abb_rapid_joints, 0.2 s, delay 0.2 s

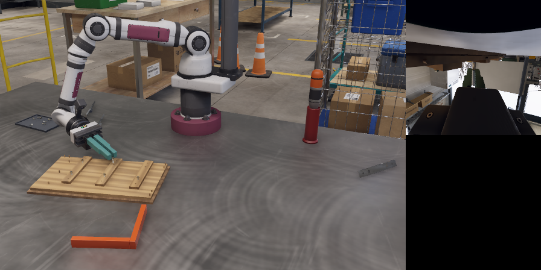R joints 46 73 88 28 106 -13, 373 -74 810, 33 92 -19, -94 35 6, 6. Camera 1176 582 1318, -82 -39 -41, -42 91 -1
MoveAbsJ [45.6,72.6,87.8,28.5,106.2,-12.8], vmax, fine, tool0;
g_MoveTo 6.1;

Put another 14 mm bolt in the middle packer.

MoveAbsJ [45.5,73.2,87.5,28.8,106.0,-12.9], vmax, fine, tool0;
g_MoveTo 0.2;
